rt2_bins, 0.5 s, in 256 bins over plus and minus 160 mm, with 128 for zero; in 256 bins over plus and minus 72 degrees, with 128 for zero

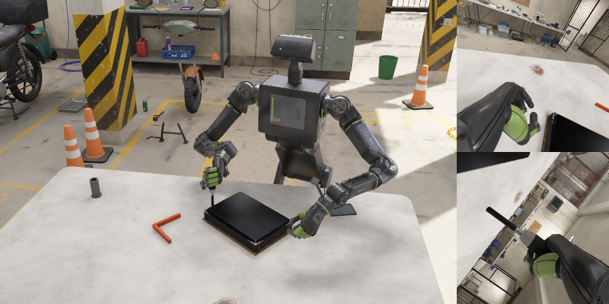R 598 -172 244, 83 -55 -9, 54 84 -9, 0, tips 35 63 103, 20 37 69, 6 35 69, -9 32 63, -22 32 59. L 573 188 129, 10 -79 -61, -96 -23 13, 2, tips 18 -35 106, 18 -60 108, 6 -43 74, -10 -40 66, -21 -39 59. Base. Camera 1828 588 1147, -79 -40 -47, -45 89 -1

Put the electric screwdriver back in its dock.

0 160 53 134 128 128 118 255 128 128 128 128 128 128 128 128 128 128 128 128 128 128 128 128 127 128 128 128 128 249 128 128 128 128 128 128 128 128 128 128 128 128 128 128 128 128 128 128
